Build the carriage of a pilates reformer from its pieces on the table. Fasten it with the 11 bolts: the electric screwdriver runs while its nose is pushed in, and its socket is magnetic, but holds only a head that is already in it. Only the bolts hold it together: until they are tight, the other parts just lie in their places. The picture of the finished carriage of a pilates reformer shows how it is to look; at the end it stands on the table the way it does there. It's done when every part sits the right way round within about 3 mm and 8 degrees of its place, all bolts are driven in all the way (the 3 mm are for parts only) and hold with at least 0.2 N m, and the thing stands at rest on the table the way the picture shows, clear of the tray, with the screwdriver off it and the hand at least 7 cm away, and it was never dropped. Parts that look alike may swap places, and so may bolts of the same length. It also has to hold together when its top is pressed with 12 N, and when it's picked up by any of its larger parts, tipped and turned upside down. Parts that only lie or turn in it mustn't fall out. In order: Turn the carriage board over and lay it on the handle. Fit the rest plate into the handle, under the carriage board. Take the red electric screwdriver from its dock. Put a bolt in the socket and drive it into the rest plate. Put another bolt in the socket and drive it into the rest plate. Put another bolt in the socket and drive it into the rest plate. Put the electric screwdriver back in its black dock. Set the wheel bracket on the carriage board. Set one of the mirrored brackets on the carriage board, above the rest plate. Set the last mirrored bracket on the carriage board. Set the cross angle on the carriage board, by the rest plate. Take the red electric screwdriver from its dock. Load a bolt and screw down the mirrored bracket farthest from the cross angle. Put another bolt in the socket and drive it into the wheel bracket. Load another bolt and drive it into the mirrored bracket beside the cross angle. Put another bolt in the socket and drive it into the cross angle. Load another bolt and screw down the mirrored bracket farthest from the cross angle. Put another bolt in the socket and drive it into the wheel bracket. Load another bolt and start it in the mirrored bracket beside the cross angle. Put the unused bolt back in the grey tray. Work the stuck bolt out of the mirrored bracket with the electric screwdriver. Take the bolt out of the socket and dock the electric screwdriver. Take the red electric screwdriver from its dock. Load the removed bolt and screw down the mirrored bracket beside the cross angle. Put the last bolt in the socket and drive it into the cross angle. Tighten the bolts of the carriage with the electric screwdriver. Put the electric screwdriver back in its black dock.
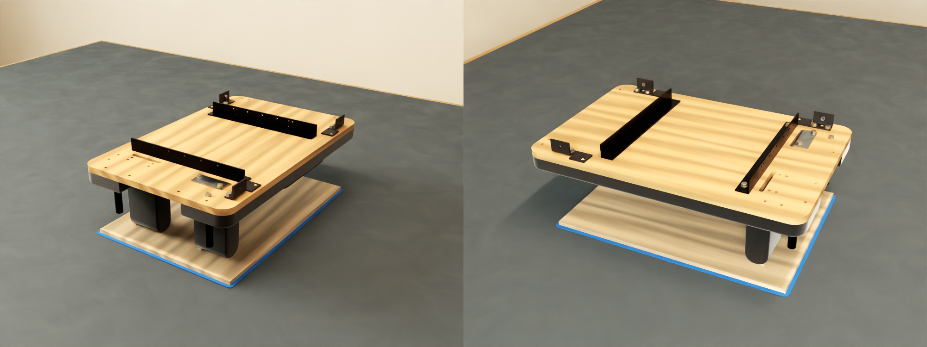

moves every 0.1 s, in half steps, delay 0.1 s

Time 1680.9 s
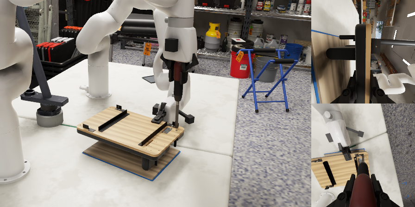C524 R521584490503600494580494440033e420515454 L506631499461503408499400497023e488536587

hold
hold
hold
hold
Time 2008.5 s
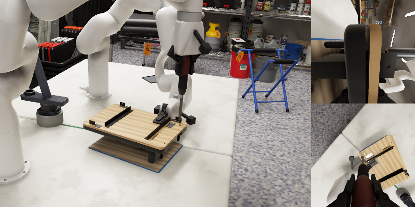C524 R525581501500600498414499449033e431520454 L508632500461501408499400499025e490538587

hold
hold
hold
hold
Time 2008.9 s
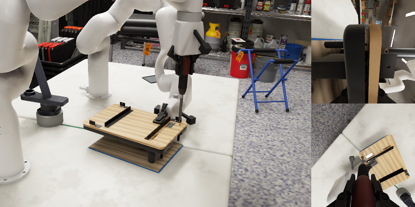C524 R526581501500600498414499449033e431520454 L508632500461501408500400499025e490538587

hold
hold
hold
hold
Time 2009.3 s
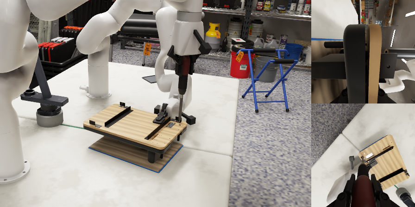C524 R525581501500600498414499449033e431520454 L507632500461501408499400499025e490538587

hold
hold
hold
hold
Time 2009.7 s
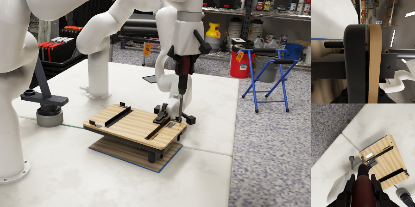C524 R526581501500600498414499449033e431520454 L508632500461501408500400499025e490538587

hold
hold
hold
hold
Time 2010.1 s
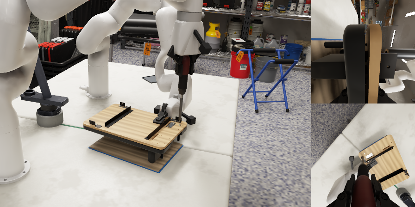C524 R526581501500600498414499449033e431520454 L508632500461501408499400499025e490538587

hold
hold
hold
hold
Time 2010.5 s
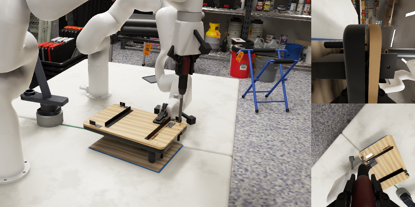C524 R526581501500600498414499449033e431520454 L508632500461501408499400499025e490538587

hold
hold
hold
hold
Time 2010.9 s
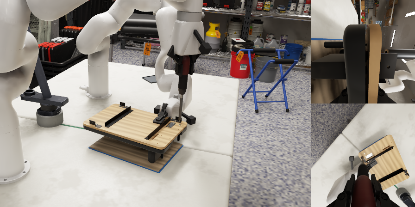C524 R526581501500600498414499449033e431520454 L508632500461501408499400499024e490538587

hold
hold
hold
hold
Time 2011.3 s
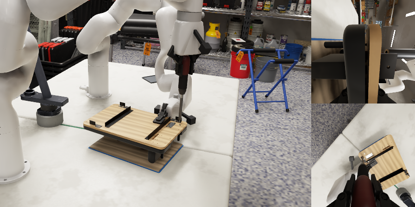C524 R526581501500600498414499449033e431520454 L508632500461501408499400499025e490538587

hold
hold
hold
hold
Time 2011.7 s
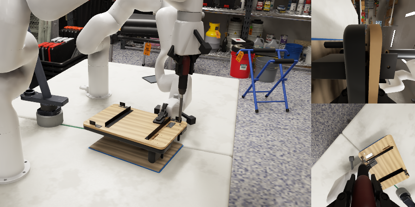C524 R526581501500600498414499449033e431520454 L508632500461501408500400499024e490538587

hold
hold
hold
hold
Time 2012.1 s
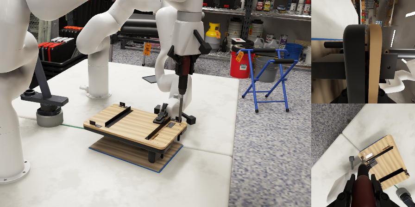C524 R526581501500600498414498449033e431520454 L508632500461501408499400499024e490538587

hold
hold
hold
hold
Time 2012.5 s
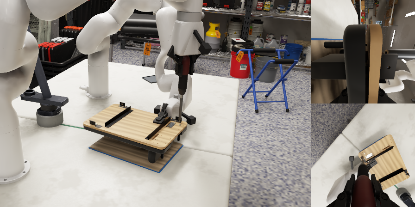C524 R526581501500600498414499449034e431520454 L508632500461501408499400499025e490538587

hold
hold
hold
hold
